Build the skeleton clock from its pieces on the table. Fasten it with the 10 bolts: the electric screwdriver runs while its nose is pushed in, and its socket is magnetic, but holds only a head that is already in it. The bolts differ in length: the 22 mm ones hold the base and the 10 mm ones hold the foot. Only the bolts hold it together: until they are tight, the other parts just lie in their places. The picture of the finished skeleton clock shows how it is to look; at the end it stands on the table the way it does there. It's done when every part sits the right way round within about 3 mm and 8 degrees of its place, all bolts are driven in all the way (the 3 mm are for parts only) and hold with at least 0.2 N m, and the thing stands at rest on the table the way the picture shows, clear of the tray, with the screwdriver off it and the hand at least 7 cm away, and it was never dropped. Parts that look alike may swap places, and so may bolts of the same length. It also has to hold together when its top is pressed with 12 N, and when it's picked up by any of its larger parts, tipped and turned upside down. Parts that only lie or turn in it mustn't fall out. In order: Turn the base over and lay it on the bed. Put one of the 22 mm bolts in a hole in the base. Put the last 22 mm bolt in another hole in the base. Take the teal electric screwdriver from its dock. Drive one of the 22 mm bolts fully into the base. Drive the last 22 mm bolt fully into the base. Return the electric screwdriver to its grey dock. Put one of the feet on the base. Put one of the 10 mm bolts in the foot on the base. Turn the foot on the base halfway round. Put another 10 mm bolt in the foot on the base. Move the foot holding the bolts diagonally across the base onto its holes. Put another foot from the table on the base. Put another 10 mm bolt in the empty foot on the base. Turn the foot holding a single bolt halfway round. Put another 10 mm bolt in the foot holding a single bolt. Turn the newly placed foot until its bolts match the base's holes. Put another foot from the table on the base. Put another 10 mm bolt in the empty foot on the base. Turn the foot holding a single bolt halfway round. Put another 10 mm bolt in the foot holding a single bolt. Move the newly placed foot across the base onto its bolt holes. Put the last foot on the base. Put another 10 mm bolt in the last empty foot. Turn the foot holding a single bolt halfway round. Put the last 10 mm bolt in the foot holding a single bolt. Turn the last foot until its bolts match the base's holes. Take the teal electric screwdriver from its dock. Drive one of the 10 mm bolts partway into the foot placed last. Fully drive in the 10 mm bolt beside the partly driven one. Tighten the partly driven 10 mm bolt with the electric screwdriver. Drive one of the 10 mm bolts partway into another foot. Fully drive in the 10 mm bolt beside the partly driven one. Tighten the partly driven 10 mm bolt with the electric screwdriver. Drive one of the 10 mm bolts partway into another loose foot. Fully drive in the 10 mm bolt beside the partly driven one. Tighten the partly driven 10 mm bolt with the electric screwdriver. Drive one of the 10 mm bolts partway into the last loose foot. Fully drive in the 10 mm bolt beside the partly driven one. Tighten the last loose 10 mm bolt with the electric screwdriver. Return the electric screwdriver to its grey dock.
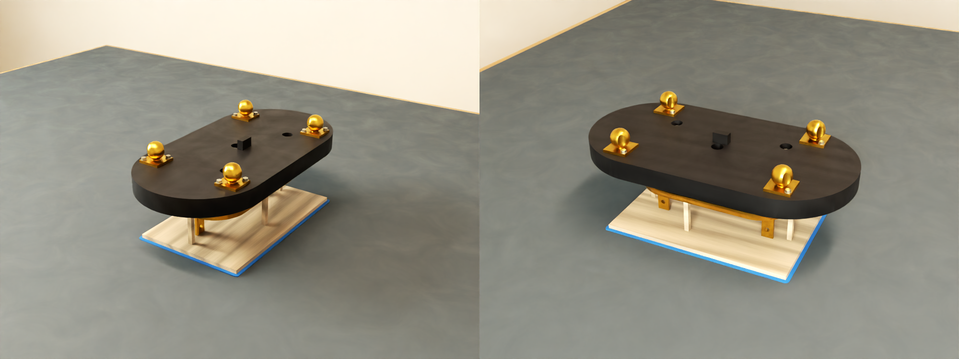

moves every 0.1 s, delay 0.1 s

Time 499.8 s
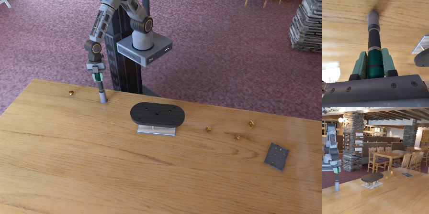C546 R410722517502598480600499508029e447619581

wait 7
R500500500500500500520
hold
hold
hold
hold
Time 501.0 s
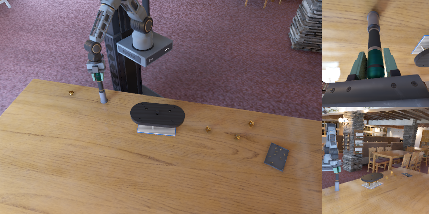C546 R410722517502598480600500509040e447619581

hold
R500498500
R500493500
R500486500
R500477500
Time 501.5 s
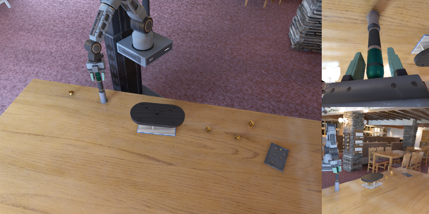C546 R410721517502598480600500509049e447618582

R500470500
R500469500
R500474500
R500481500
R500489500
